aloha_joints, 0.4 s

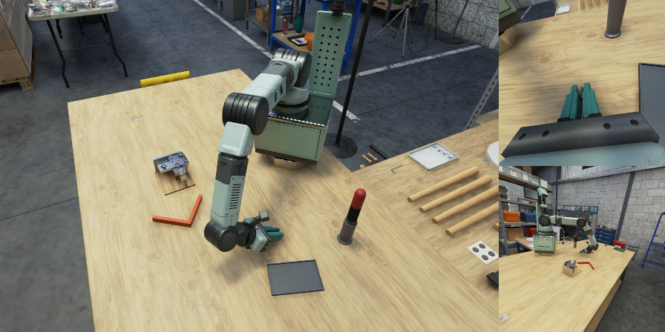R joints 6 81 4 69 27 81 21, 422 59 20, -63 55 -55, 66 75 0, 11. Camera 1030 166 841, -71 -24 -66, -32 95 1
[0.104, 1.409, 0.073, 1.204, 0.478, 1.416, 0.363, 0.11]

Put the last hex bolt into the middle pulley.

[0.118, 1.287, 0.071, 1.323, 0.479, 1.382, 0.350, 0.00]
